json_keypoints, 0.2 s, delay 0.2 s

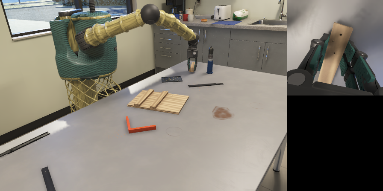R 802 34 795, 0 0 -100, -100 9 0, 32. Base. Camera 831 -1717 1374, -22 88 -42, 98 21 -6
{"arm": {"points": [801.1, 34.4, 915.0, 827.7, 32.0, 795.1, 775.5, 36.5, 794.9]}, "base": [0.0, 0.0, 0.000]}

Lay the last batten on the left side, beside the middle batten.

{"arm": {"points": [792.2, -26.9, 943.5, 803.0, -28.1, 823.6, 783.1, -26.1, 823.5]}}
